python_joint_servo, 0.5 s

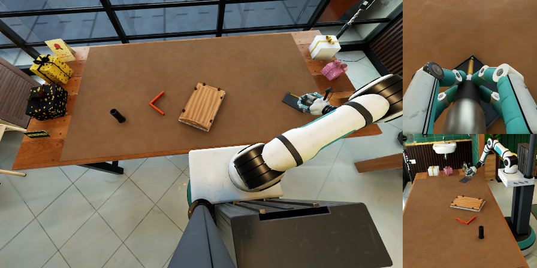R joints 69 61 84 75 60 13, 477 -500 74, 82 21 -53, -35 -56 -76, 20, tips 0 -22 144, 17 -7 141, 10 12 140, -11 13 142, -19 -7 143. Torso joints 675. Base. Camera -2 177 837, 38 -4 -92, -10 -100 0
arm.servo_j([1.208, 1.066, 1.469, 1.311, 1.054, 0.235])
arm.gripper.move(0.020)
arm.move_thumb(0.000, -0.022, 0.144)
arm.move_index(0.017, -0.007, 0.141)
arm.move_middle(0.010, 0.012, 0.140)
arm.move_ring(-0.011, 0.013, 0.142)
arm.move_little(-0.019, -0.007, 0.143)
torso.move(0.675)
base.move(0.000, 0.000, 0.000)

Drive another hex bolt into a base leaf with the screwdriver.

arm.servo_j([1.218, 1.036, 1.625, 1.534, 1.021, 0.123])
arm.gripper.move(0.005)
arm.move_thumb(-0.001, -0.003, 0.133)
arm.move_index(-0.007, 0.000, 0.124)
arm.move_middle(-0.001, -0.003, 0.128)
arm.move_ring(0.001, -0.006, 0.126)
arm.move_little(0.007, -0.001, 0.125)
